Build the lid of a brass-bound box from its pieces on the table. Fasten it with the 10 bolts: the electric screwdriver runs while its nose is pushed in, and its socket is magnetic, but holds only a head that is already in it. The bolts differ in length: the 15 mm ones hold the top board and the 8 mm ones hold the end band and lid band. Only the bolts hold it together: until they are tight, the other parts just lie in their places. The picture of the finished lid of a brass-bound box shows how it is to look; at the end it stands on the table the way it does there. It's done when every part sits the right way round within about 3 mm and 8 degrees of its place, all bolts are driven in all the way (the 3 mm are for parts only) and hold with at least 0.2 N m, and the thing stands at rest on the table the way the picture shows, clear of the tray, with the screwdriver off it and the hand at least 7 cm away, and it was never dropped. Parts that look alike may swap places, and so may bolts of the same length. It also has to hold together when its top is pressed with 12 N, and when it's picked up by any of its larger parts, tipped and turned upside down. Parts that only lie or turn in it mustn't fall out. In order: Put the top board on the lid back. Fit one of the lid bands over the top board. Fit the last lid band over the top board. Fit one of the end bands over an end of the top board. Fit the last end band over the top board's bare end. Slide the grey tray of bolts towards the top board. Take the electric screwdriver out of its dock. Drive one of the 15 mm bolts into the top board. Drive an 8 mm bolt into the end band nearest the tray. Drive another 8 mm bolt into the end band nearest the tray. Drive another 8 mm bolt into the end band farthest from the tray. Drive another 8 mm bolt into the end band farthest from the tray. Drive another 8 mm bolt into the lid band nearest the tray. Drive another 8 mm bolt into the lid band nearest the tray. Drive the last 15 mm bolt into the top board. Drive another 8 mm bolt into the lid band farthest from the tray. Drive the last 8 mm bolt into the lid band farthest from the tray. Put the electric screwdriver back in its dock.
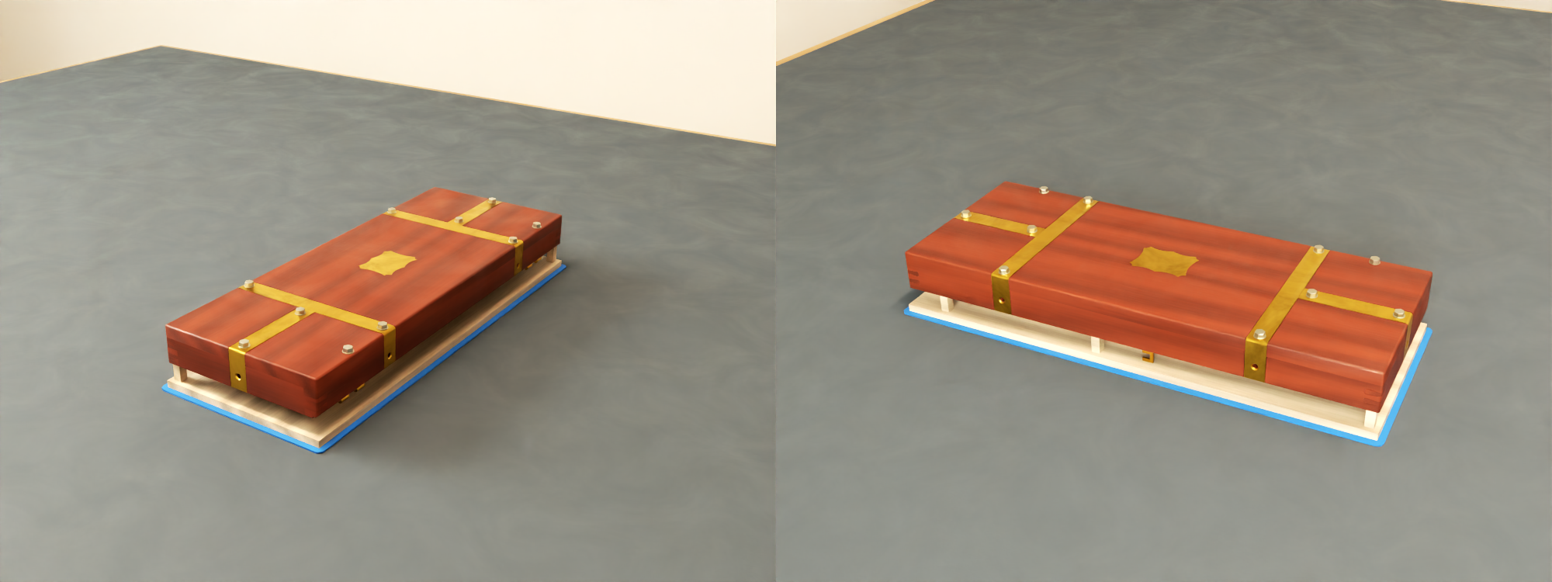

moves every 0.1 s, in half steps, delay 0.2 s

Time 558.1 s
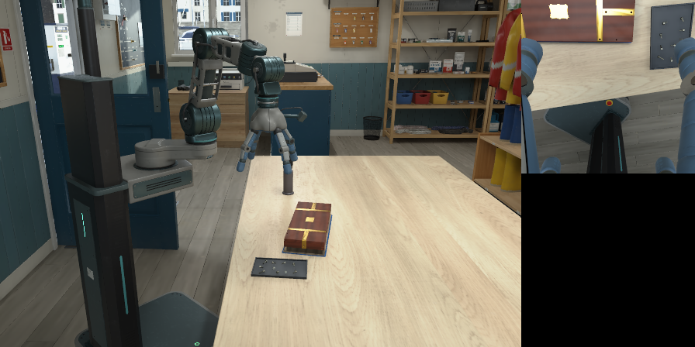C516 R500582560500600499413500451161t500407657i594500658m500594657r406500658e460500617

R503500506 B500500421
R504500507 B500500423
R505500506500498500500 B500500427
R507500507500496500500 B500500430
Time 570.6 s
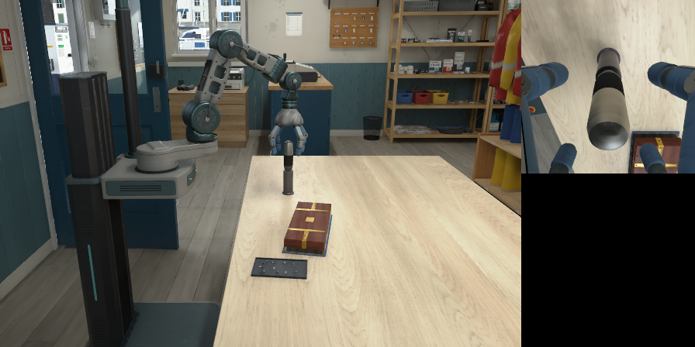C516 R526605678498600491554494416110t500436657i564500658m500565658r436500658e471502659

R497526500
R497510500
R500502500
hold
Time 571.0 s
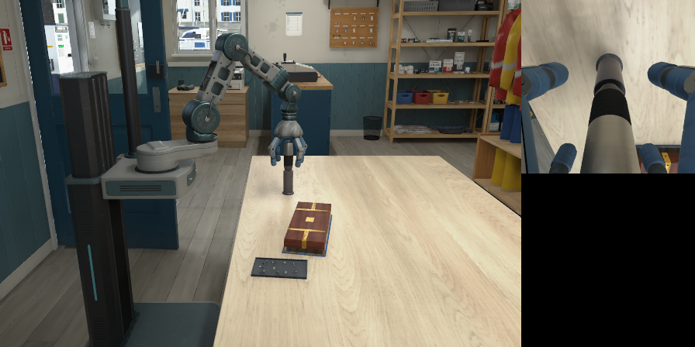C516 R525613678499600491554494416110t500436657i564500658m500565658r436500658e474504660

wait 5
R500504500
R500508500
R500510500
R500510500
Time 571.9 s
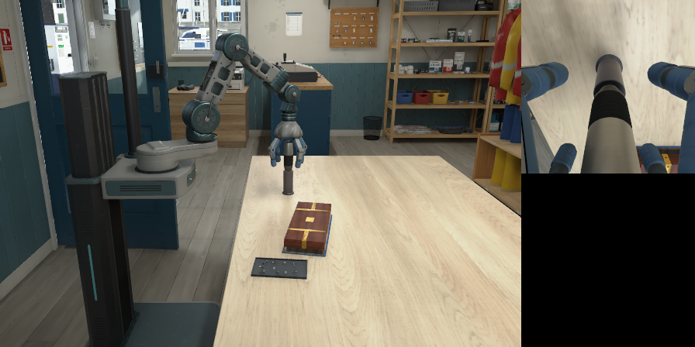C516 R525613678499600492554494416110t500436657i564500658m500565658r436500658e474504660

R500510500
R500510500
R500510500
R500510500
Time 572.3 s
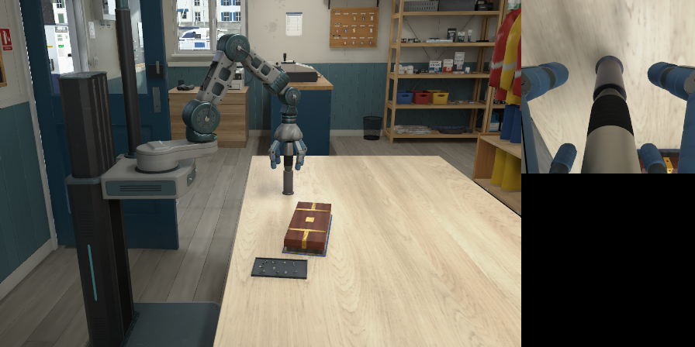C516 R525616678499600492554494416110t500436657i564500658m500565658r436500658e475505661

R501512499
R501512499
R500498500
hold
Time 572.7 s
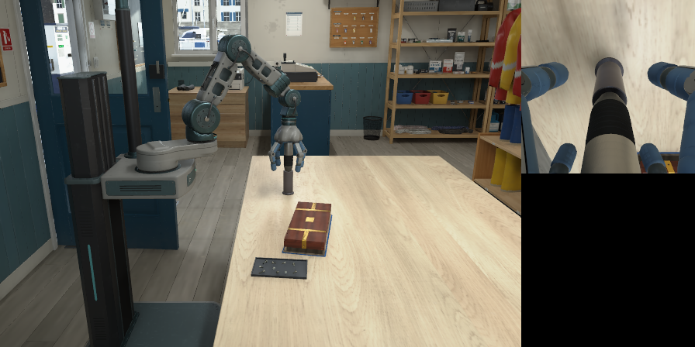C516 R525617678499600492554494416110t500436657i564500658m500565658r436500658e476505661

hold
hold
hold
hold
